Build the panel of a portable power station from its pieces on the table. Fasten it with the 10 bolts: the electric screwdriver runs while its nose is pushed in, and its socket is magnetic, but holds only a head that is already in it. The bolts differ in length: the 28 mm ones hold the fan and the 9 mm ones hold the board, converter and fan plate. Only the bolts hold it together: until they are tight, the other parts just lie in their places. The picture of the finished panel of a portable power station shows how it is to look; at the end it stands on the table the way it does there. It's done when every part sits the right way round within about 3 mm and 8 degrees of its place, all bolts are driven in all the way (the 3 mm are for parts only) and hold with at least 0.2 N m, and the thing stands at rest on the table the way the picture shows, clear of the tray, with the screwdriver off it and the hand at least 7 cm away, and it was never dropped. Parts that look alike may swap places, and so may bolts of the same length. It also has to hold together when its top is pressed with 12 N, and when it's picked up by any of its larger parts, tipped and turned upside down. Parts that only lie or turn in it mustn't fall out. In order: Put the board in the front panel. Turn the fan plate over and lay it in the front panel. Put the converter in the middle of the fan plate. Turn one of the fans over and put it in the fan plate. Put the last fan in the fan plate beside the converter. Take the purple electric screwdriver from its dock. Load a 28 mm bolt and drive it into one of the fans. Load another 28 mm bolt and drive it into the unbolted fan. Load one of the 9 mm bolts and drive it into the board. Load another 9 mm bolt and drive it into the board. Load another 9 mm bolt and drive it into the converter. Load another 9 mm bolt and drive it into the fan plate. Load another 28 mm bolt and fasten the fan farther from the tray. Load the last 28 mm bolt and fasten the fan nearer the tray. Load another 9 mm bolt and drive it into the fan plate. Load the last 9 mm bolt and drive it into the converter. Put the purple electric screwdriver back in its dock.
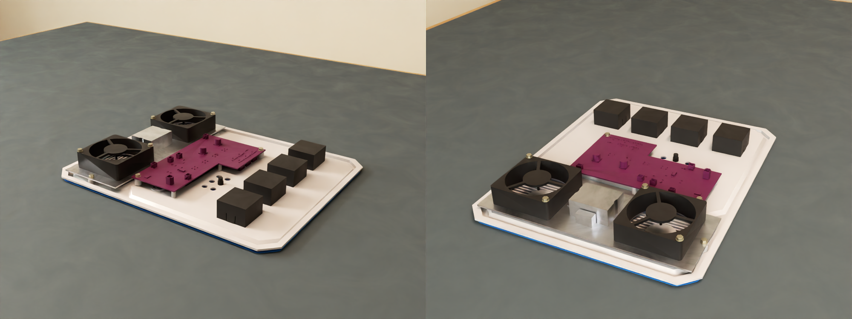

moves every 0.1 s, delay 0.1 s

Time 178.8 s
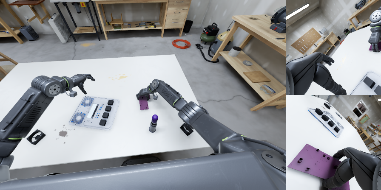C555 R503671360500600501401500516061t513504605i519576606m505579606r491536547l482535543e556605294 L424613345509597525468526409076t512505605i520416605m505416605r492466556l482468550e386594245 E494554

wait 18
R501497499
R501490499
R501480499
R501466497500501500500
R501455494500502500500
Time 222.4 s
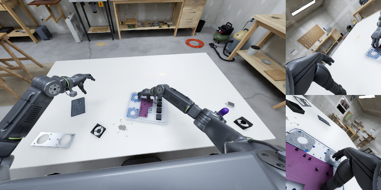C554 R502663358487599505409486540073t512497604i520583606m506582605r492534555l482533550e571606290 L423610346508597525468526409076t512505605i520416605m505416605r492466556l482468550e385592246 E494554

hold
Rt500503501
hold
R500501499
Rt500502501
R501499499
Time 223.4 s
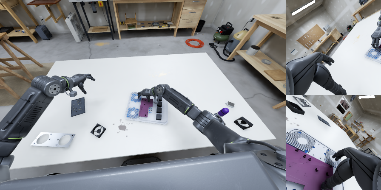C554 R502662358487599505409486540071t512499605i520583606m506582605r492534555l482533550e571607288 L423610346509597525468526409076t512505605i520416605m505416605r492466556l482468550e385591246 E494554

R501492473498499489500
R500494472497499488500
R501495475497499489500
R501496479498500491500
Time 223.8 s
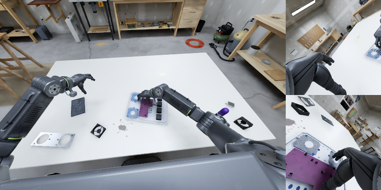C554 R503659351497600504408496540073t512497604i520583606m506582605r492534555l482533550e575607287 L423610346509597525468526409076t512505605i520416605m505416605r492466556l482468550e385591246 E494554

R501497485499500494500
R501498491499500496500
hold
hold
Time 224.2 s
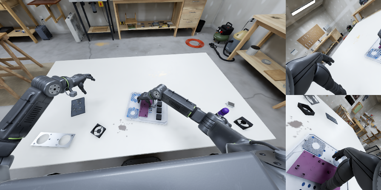C554 R503658346505600502408504540073t512497604i520583606m506582605r492534555l482533550e576607286 L423610346509597525468526409076t512505605i520416605m505416605r492466556l482468550e385591246 E494554

hold
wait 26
R501499500
R502499503501500503500
R504500508502500507500
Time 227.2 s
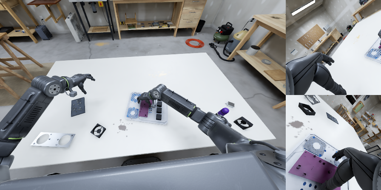C554 R503658345506600501408505539073t512497604i520583606m506582605r492534555l482533550e576607286 L423610346508597525468526409076t512505605i520416605m505416605r492466556l482468550e385591246 E494554

R507500514503499512500
R509501519504500515500
R510500521505500516500
R510501521505500516500
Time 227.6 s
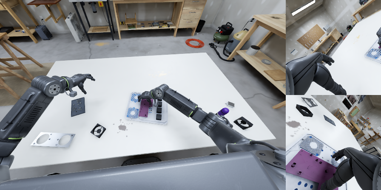C554 R504658349497600504408495539073t512496604i520582606m506582605r492534555l482533550e577607286 L423610346509597525468526409076t512505605i520416605m505416605r492466556l482468550e385591246 E494554

R509501518505500514500
R507501514504501511500
R505502510503501507500
R503504506502500505500
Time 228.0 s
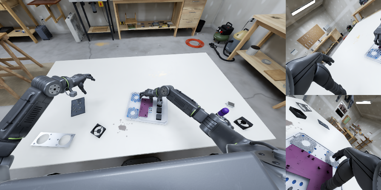C554 R506659355481598508410480538073t512496604i520582606m506582605r492534555l482533550e578608285 L423610346508597525468526409076t512505605i520416605m505416605r492466556l482468550e385591246 E494554

R502505503
R501506500
hold
hold
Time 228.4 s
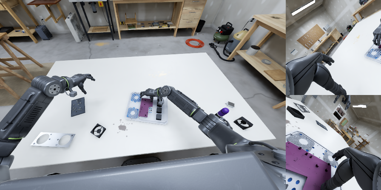C554 R507660357477597510411475538073t512496604i520582606m506582605r492534555l482533550e577608285 L423610346508597525468526409076t512505605i520416605m505416605r492466556l482468550e385591246 E494554

hold
R500500499
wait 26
R501501499
R501502499
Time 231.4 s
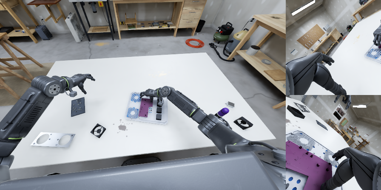C554 R507661357477597510411475538073t512496604i520582606m506582605r492534555l482533550e576608284 L423610346508597525468526409076t512505605i520416605m505416605r492466556l482468550e385591246 E494554

R501503499
R500503499
R499503500
R498503501
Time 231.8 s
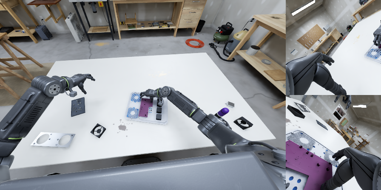C554 R507662357477597510411475538074t512496604i520582606m506582605r492534555l482533550e576609285 L423610346508597525468526409076t512505605i520416605m505416605r492466556l482468550e385591246 E494554

R497503501
R497501502
R497501501
hold
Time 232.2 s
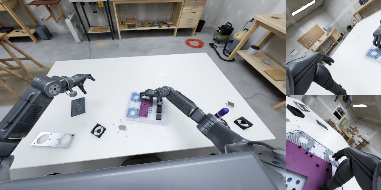C554 R506662358478597510411476538075t512495604i520582606m506582605r492534555l482533550e575609285 L423610346508597525468526409076t512505605i520416605m505416605r492466556l482468550e385592246 E494554

R499502500
hold
hold
hold
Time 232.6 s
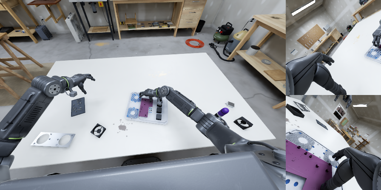C554 R505662358478597509411476538074t512496604i520582606m506582605r492534555l482533550e574608286 L423610346509597525468526409076t512505605i520416605m505416605r492466556l482468550e385592246 E494554

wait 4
Re494506495
hold
hold
hold
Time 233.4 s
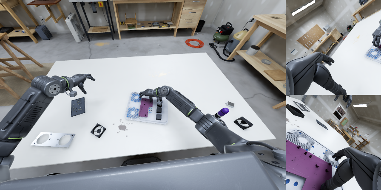C554 R505662358478597509411476538074t512496604i520582606m506582605r492534555l482533550e573609285 L423610346509597525468526409076t512505605i520416605m505416605r492466556l482468550e385592246 E494554

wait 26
R501503499
R501506499
R501509499
R500512499
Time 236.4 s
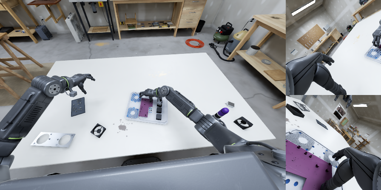C554 R505662358478597509411476538074t512496604i520582606m506582605r492534555l482533550e573610285 L423610346509597525468526409076t512505605i520416605m505416605r492466556l482468550e385591246 E494554

R500513499
R501514499
R501515499
hold
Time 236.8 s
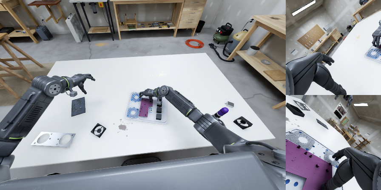C554 R505664359479597509410477538074t512496604i520582606m506582605r492534555l482533550e572611287 L422612347509596525468526409076t512505605i520416605m505416605r492466556l482468550e385594248 E494554

hold
R501501502500500501500
Rt501501500
hold
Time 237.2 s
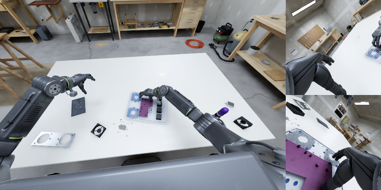C554 R505664360481598508410479538074t512496604i520582606m506582605r492534555l482533550e572611287 L423612347509597525468526409076t512505605i520416605m505416605r492466556l482468550e385594248 E494554

hold
hold
Ri500499500
hold
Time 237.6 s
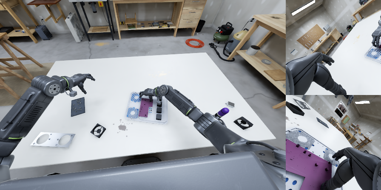C554 R505662359481598508410480539073t513497604i520582606m506582605r492534555l482533550e572609286 L423610346508597525468526409076t512505605i520416605m505416605r492466556l482468550e385591246 E494554

hold
hold
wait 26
R501501498t500499500i500501499
R503499497
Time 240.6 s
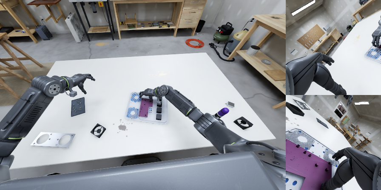C554 R505662359481598508410479538072t513497604i520581606m506582605r492534555l482533550e572609286 L423610346509597525468526409076t512505605i520416605m505416605r492466556l482468550e385591246 E494554

R504498497i500501500
R505498497
R504497498t500498500
R502494498
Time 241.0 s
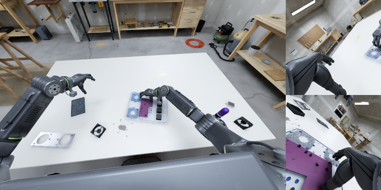C554 R506662358480598508410479538073t513497604i520583605m506582605r492534555l482533550e573609285 L423610346509597525468526409076t512505605i520416605m505416605r492466556l482467550e385591246 E494554

R501489498
R500483499
R501477499
R501472500 L501500499
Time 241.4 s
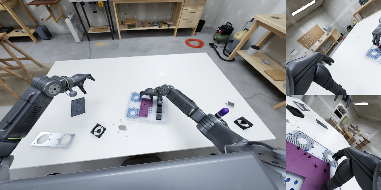C554 R506659358480598509410478538074t513496604i520582605m506582605r492534555l482533550e575609285 L423610346508597525468526409076t512505605i520416605m505416605r492466556l482467550e385591246 E494554

R501472499
R501475499
R501481499
hold
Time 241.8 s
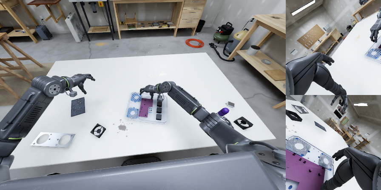C554 R507651358480598509410478538074t513496604i520582605m506582605r492534555l482533550e578607285 L423610346508597525468526409076t512505605i520416605m505416605r492466556l482467550e385591246 E494554

hold
hold
R500499499
hold
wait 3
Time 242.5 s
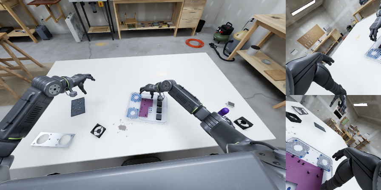C554 R506649358480598509410478538074t513496604i520582605m506582605r492534555l482533550e578606286 L423611346508597525468526409076t512505605i520416605m505416605r492466556l482467550e385592246 E494554

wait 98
Rt500502500i499499500
Rt501515499i497492502m499489499
Rt503532489i495477503m498470489
Rt504537472i496466501m499457469
Rt504528465i498465497m501466464l500499500
Ri499478497m501483472
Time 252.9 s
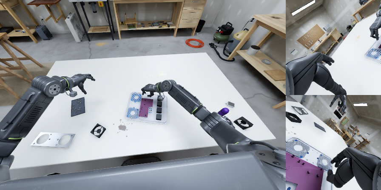C554 R506649358480598509410478538008t516531589i515557608m504546586r492534555l482533550e578607286 L423611346508597525468526409076t512505605i520416605m505416605r492466556l482467550e385592246 E494554

Rt501503488m501496487
Rt500500495i500496499m500498494
Rt500500498m500500495
hold
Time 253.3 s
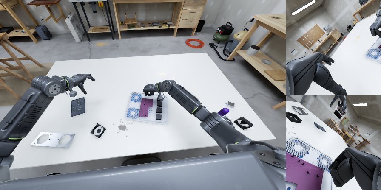C554 R506649358480598509410478538000t517537569i515540605m505536565r492534555l482532550e578607286 L423611346508597525468526409076t512505605i520416605m505416605r492466556l482467550e385592246 E494554

Rl499500500
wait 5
R500500499
R497505496500504500500
R493511493500508500500
R489520490500512499500
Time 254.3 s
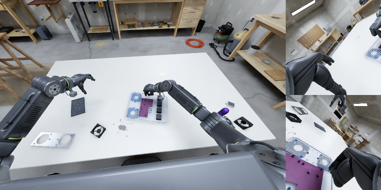C554 R506649358480598509411478539000t518537568i515540605m505537562r492534555l481532550e578607286 L423611346508597525468526409076t512505605i520416605m505416605r492466556l482467550e385592246 E494554

R487525488500514499500
R489527489500512499500
R492525492500509500500
R495520495
